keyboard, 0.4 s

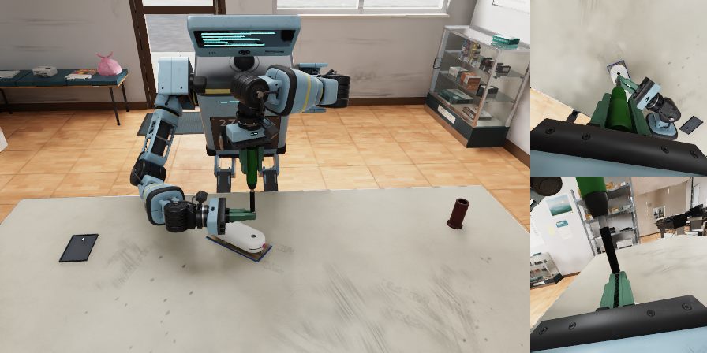R -36 652 827, 100 1 6, 6 1 -100, 4. L -33 495 827, 1 100 -1, -92 1 -39, 30. Camera 785, 0 54 84, 100 0 0

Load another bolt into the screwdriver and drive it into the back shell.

R> x4 L> x30
